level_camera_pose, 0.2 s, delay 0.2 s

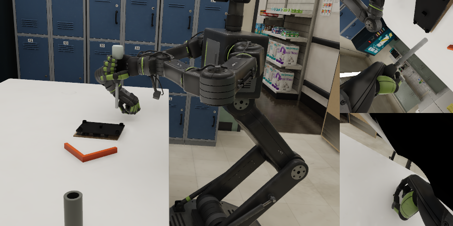R -147 495 1423, 1 98 17, 100 0 -6, 0, tips 18 41 106, 20 53 107, 7 44 64, -10 42 58, -22 41 52. L -220 238 1091, -85 5 -53, 52 -14 -84, 0, tips 35 -65 102, 20 -38 68, 5 -37 68, -9 -32 65, -22 -30 63. Base. Camera 507, 2 31 95, 100 -7 0
R463624606501598517600500494000t500500500i500500500m500500500r500500500l500500500 L445559523415505447552486416000t500500500i500500500m500500500r500500500l500500500 B500500500

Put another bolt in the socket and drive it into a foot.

R463619606502598517600499494000t501503499i500497499 Lt499497497i501493487m500494488r499489487l500489486
